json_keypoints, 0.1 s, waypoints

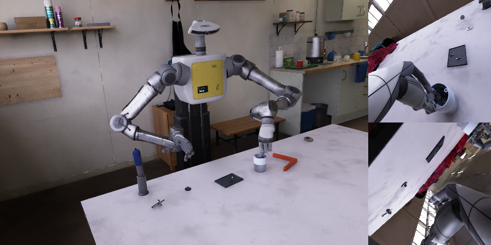R 430 -391 888, 57 -82 -1, 82 57 -10, 104, tips 9 -10 133, 25 109 136, 6 112 135, -11 113 132. L 594 3 845, 0 1 -100, -69 72 0, 0, tips 19 -44 122, 21 -57 123, 7 -48 68, -11 -47 60. Base. Camera 1564 -898 1427, -86 43 -29, 46 88 -7
{"right": {"points": [361.5, -292.2, 889.7, 379.3, -425.9, 894.5, 480.4, -355.8, 882.2], "thumb": [8.7, -10.1, 133.0], "index": [24.8, 109.2, 135.9], "middle": [6.4, 112.4, 135.3], "ring": [-11.1, 112.8, 131.6]}, "left": {"points": [592.9, 2.2, 964.7, 586.6, 10.1, 844.7, 600.4, -4.4, 844.7], "thumb": [18.6, -44.0, 122.3], "index": [20.6, -57.2, 123.4], "middle": [7.4, -48.2, 68.2], "ring": [-10.8, -46.6, 60.5]}, "base": [0.0, 0.0, 0.000]}

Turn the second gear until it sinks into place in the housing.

{"right": {"points": [361.9, -291.6, 889.8, 379.1, -425.4, 894.4, 480.5, -355.6, 881.8], "thumb": [8.8, -10.2, 133.2], "index": [24.6, 111.8, 134.5], "middle": [6.2, 112.4, 135.6], "ring": [-11.2, 113.0, 131.5]}, "left": {"points": [592.7, 3.5, 965.3, 586.6, 11.1, 845.3, 598.9, -4.6, 845.3], "thumb": [19.6, -51.9, 119.2], "index": [21.4, -49.3, 119.4], "middle": [7.3, -48.4, 68.9], "ring": [-10.8, -46.5, 61.1]}, "base": [0.0, 0.8, 0.000]}
